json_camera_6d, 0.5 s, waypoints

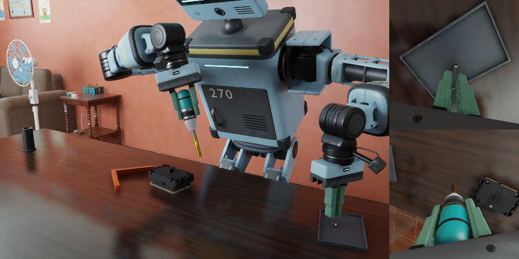R -16 -44 936, 26 97 2, -95 25 18, 35. L 313 183 804, 1 97 24, -90 11 -41, 9. Base. Camera 414, -1 -97 -25
{"right": {"position": [-0.016, -0.044, 0.936], "rotation": [-0.172, 0.069, -0.983, -0.951, 0.250, 0.184], "gripper": 0.035}, "left": {"position": [0.313, 0.183, 0.804], "rotation": [0.426, 0.216, -0.878, -0.905, 0.107, -0.413], "gripper": 0.009}, "base": [0.000, 0.000, 0.000]}

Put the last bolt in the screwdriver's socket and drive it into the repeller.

{"right": {"position": [-0.016, -0.045, 0.935], "rotation": [-0.172, 0.068, -0.983, -0.951, 0.251, 0.184], "gripper": 0.000}, "left": {"position": [0.312, 0.205, 0.810], "rotation": [0.420, 0.217, -0.881, -0.908, 0.105, -0.406], "gripper": 0.010}, "base": [0.000, 0.000, 0.000]}
